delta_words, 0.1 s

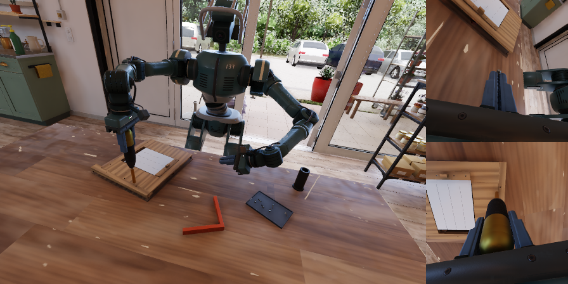R -255 363 552, -1 100 1, -21 1 -98, 36. L 81 470 648, -77 47 44, 23 -43 87, 2. Base. Camera 563, 4 51 86, 100 -8 0

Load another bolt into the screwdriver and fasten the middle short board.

R down 4 tipaway 0 close 35 L left 22 up 4 away 20 tipnear 12 cw 9 tipleft 17 close 2
